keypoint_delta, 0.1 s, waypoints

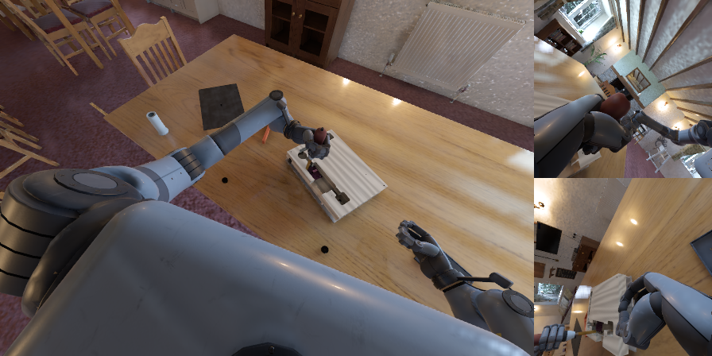R 378 527 122, -74 -1 67, 55 57 62, 0, tips 18 39 107, 24 50 109, 6 43 72, -13 41 64. L 155 432 290, 7 -4 -100, -100 2 -7, 0, tips 38 -59 105, 24 -37 71, 6 -35 70, -12 -32 65. Base. Head 21 62. Camera 648, 0 88 47, 100 0 0

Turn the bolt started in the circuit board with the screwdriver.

R500501500500498501500498501t500500500i500500500m500500499r500500500 L500499501500502500500502500t498495497i500493486m501490488r499489487 B500500500
